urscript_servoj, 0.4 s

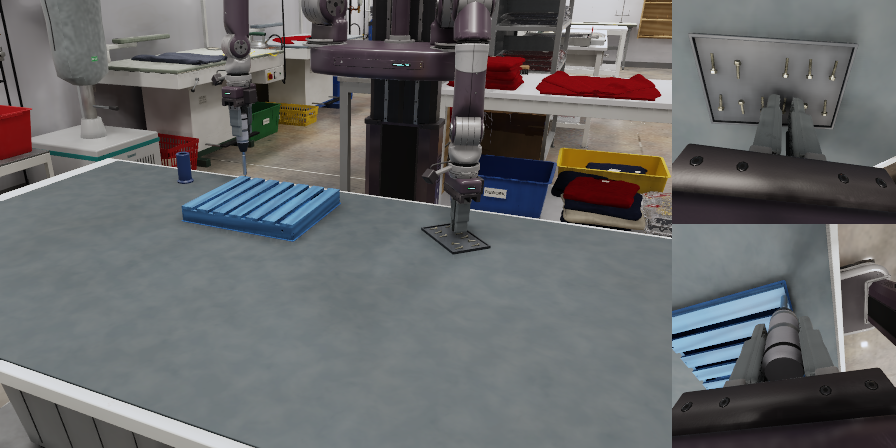R joints 31 25 43 107 6 4 -122, 303 -334 174, 0 1 -100, -100 9 0, 33. L joints 18 56 47 67 -1 9 109, 398 300 26, 0 0 -100, -81 -58 0, 12. Torso joints 832. Base. Camera 1628 515 532, -85 -36 -38, -39 92 0
servoj([0.5467, 0.4378, 0.7587, 1.8750, 0.0975, 0.0677, -2.1271]) # right
rq_move(164) # right
servoj([0.3147, 0.9834, 0.8288, 1.1728, -0.0173, 0.1563, 1.8966]) # left
rq_move(223) # left
set_torso([0.832])
set_base([0.000, 0.000, 0.0000])

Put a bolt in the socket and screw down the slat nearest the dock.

servoj([0.5448, 0.4505, 0.7566, 1.8728, 0.0814, 0.0583, -2.1084]) # right
rq_move(255) # right
servoj([0.2920, 1.0205, 0.8170, 1.1417, -0.0103, 0.1614, 1.9111]) # left
set_base([0.000, 0.000, -0.0001])
